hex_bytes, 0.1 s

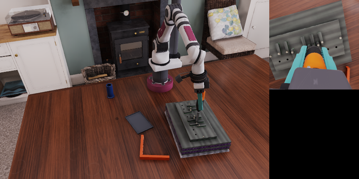R 264 649 751, 17 98 -4, -22 0 -98, 30. Camera 1604, -3 59 81, 100 5 0

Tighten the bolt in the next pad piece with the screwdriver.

8038007F0800800800FFF
